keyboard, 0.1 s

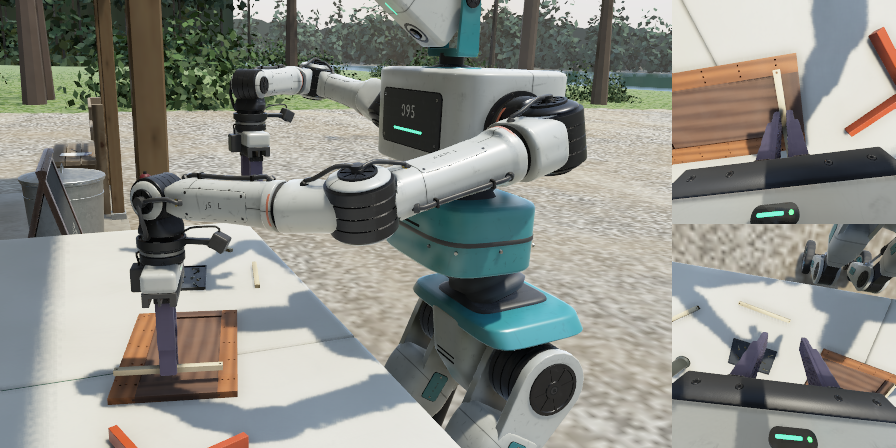R -173 319 1303, 1 100 -1, 37 -1 -93, 56. L -243 454 854, 0 100 0, 15 0 -99, 10. Base. Camera 1257, 1 26 97, 100 -2 0

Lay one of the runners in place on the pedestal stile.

L> d1 f4 x10
